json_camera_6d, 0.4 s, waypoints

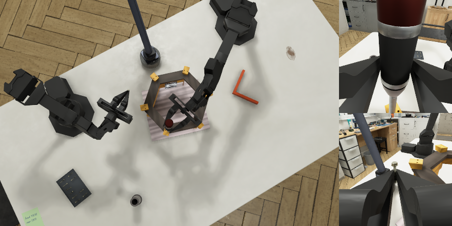R -170 -80 1196, 50 -80 35, 86 49 -11, 2. L -3 52 1103, -69 71 11, -70 -70 13, 30. Camera 1414, 0 -19 -98
{"right": {"position": [-0.170, -0.080, 1.196], "rotation": [0.081, -0.355, -0.931, 0.863, 0.492, -0.112], "gripper": 0.002}, "left": {"position": [-0.003, 0.052, 1.103], "rotation": [-0.176, -0.013, -0.984, -0.699, -0.702, 0.135], "gripper": 0.030}}

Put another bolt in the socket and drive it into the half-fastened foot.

{"right": {"position": [-0.163, -0.107, 1.188], "rotation": [0.060, -0.321, -0.945, 0.869, 0.482, -0.108], "gripper": 0.000}, "left": {"position": [-0.003, 0.052, 1.104], "rotation": [-0.176, -0.013, -0.984, -0.700, -0.702, 0.134], "gripper": 0.025}}
